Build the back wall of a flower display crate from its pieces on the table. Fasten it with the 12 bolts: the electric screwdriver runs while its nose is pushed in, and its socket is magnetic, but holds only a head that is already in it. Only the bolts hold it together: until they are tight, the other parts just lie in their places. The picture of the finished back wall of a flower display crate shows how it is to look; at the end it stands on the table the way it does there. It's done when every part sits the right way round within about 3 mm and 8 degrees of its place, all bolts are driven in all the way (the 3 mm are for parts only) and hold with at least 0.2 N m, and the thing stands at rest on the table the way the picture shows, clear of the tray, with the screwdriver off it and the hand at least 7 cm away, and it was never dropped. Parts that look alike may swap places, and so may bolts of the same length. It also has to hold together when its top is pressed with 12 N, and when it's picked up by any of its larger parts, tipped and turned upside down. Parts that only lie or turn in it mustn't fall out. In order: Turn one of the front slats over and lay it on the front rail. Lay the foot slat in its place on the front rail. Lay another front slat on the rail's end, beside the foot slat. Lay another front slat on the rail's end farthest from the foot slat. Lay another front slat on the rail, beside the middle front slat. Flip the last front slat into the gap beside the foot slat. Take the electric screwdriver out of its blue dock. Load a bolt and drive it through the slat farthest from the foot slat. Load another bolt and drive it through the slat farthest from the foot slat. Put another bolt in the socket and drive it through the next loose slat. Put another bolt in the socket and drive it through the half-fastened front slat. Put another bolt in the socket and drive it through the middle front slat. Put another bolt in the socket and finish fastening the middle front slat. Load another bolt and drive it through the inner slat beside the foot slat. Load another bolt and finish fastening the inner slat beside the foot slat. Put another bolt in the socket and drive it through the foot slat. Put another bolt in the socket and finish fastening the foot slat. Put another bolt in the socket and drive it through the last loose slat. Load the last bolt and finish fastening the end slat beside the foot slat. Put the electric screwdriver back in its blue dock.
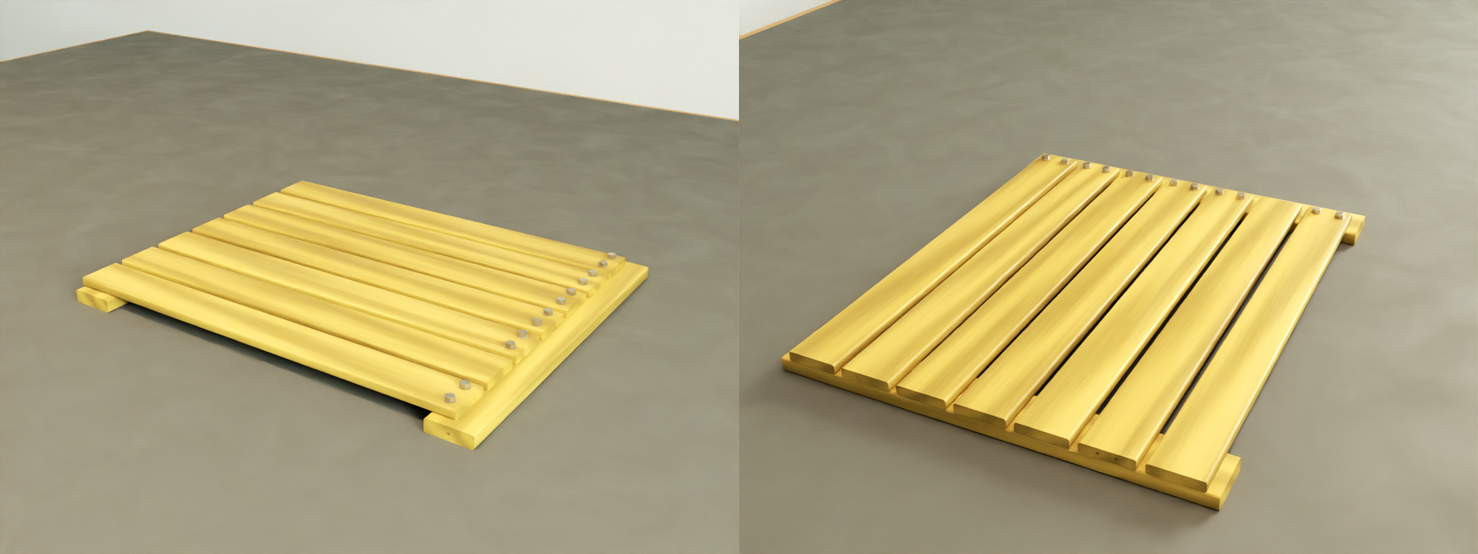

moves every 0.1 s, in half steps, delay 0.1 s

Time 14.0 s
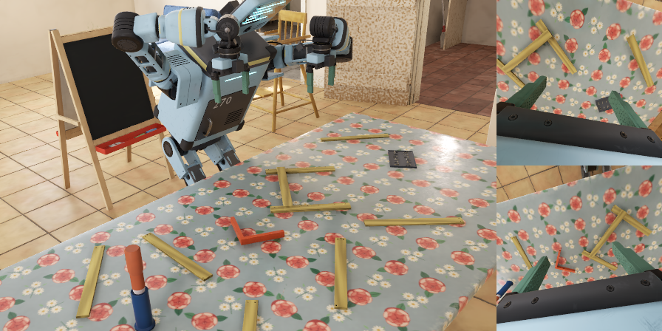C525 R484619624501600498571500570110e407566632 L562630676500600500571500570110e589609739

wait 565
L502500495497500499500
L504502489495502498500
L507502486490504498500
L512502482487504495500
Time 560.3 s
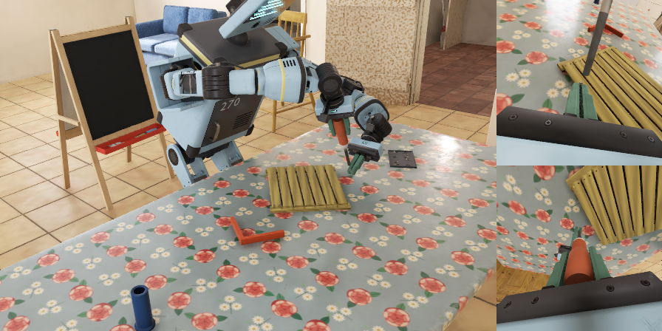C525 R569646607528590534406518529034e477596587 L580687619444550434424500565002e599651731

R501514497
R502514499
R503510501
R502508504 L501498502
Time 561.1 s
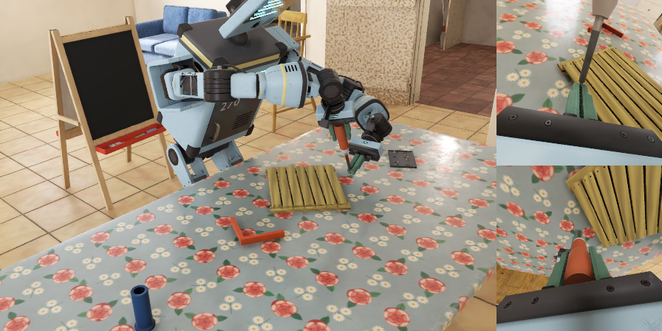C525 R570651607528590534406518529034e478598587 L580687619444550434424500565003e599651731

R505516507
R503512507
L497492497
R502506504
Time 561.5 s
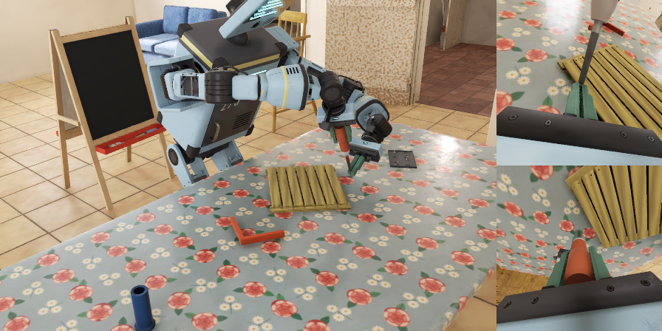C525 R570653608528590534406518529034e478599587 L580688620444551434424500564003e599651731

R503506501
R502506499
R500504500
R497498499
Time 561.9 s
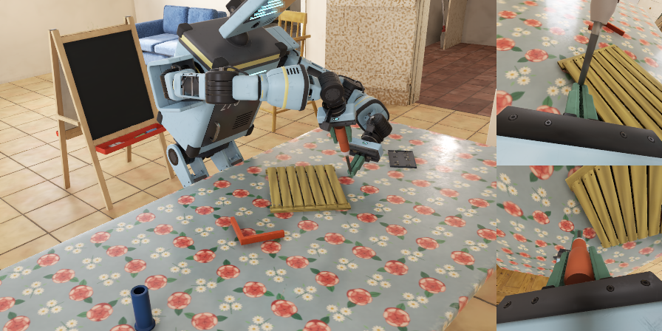C525 R571653608528590535406518529034e478600587 L580688620444551434424500564003e599651731

R497494497
R497496499
hold
hold
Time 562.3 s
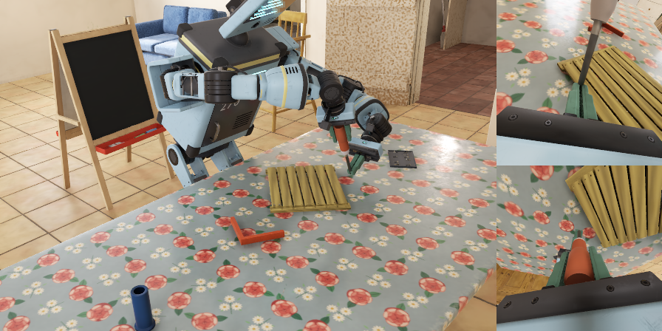C525 R570652607528590534406518529034e478599587 L580687619444550434424500565002e599651731

hold
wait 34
L500498500500500500514
L500498500500500500511
hold
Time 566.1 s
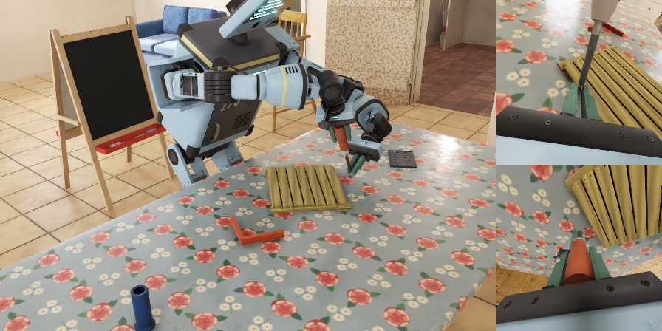C525 R570652608528590534406518529034e478599587 L580686619444550434424500565014e599651731

hold
L502502504
R499494498 L506496508
R497490497 L516492517501502497500
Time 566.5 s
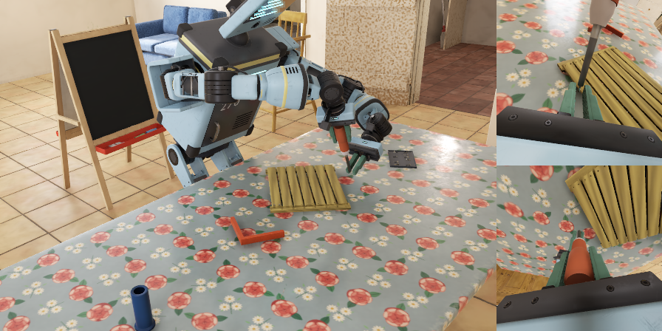C525 R570652608528590534406518529034e478599587 L580686620444550434424500565013e599651731

R493488494498500501500 L531490530500504491500
R482490493497500503500 L545492543503508481500
R464494487492500508500 L560500552504516470500
R443500479487502510500 L571508558506522460497
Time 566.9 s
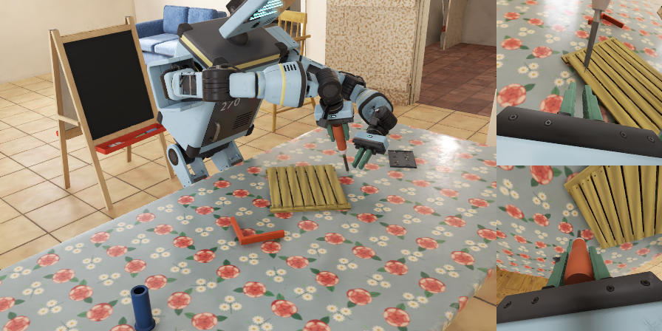C525 R567650606526591532406517529034e477598586 L588685627447556437427507568013e601648736

R423508473480500515500 L580514563508526453509
R410512470478500520500 L584518566511530451500
R406512469477500521500 L584518566513534450497
R411514471477500521500 L584518566514536452497
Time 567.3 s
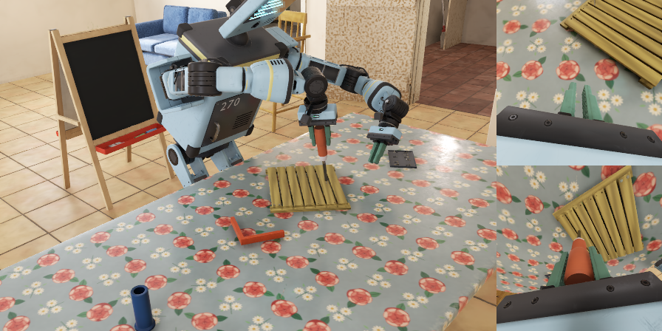C525 R547653600513598516404508527034e465591582 L608689643460579454453526584010e605639740

R419516475479500518500e463474496 L584516566516536456500
R437520480484500514500 L586516567517538460497e509468500
R459522485490500511500 L586516567520540461500
R479520492494500507500 L587514569521542463505
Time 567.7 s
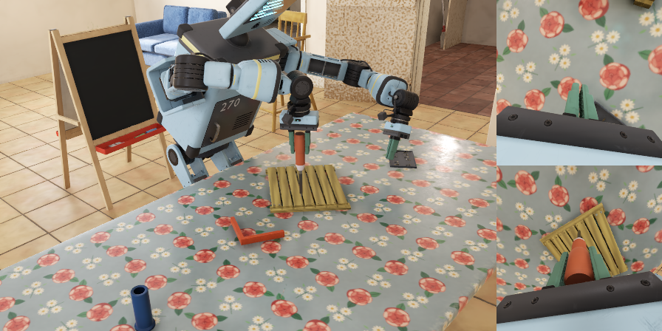C525 R534657595502600503404501527034e458587581 L627692657477594473488525596002e606633741

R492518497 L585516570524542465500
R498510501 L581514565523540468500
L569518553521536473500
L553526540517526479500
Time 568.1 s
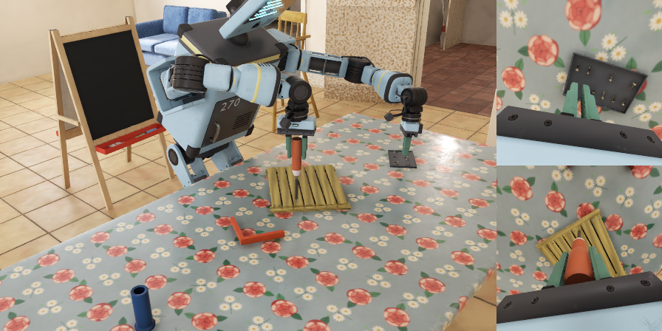C525 R532660595501600502404500527034e458588581 L643695670493599491518510598008e607631740

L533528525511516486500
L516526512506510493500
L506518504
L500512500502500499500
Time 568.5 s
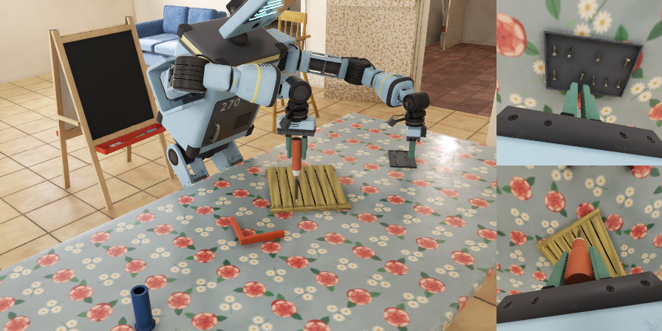C525 R532660595501600502404500527034e458588581 L649700674501600499530501596008e607631738

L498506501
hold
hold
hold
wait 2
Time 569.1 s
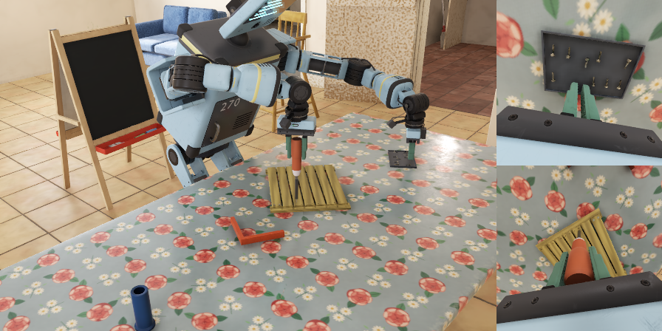C525 R533660595501600502404500527034e458588581 L649701675501600500529500596008e606632738

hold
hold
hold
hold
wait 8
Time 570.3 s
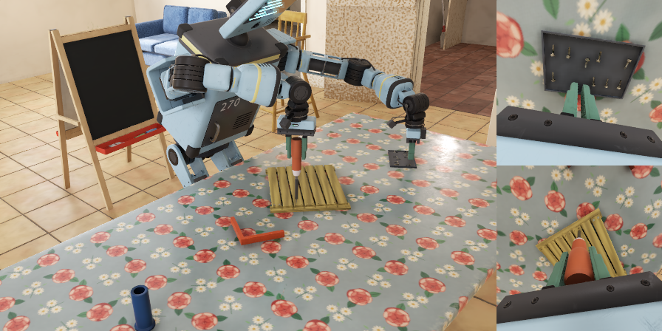C525 R533660595501600502404500527034e458588581 L649701674501600500529500596008e606632738

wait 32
L500498500
R500500496 L500490500
R499500492 L496480502
R497502493 L486474504
L476476506
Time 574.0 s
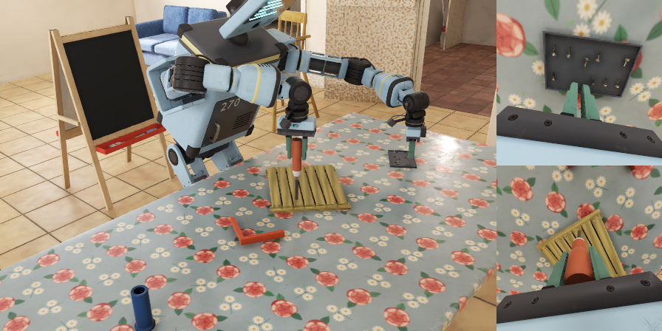C525 R532661594501600502404500527034e458588581 L649699675501600500529500596008e607631738

R500502500 L470488511
R500502500 L468504512
R500504500 L474520509
R500504500 L481524506
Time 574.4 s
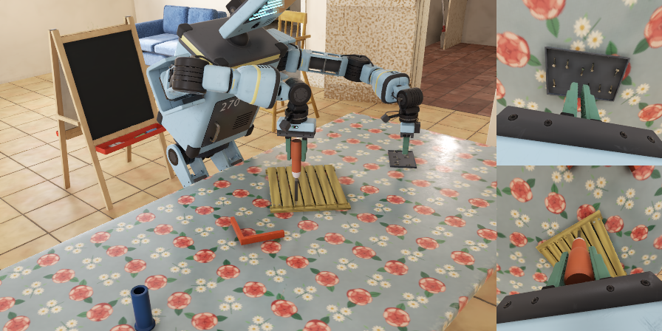C525 R532662594501600502404500527034e458589581 L642697677502600500529500596008e607630745

R500504500 L491522504
R500504500 L498514501
R500504500 L500506500
R500504500
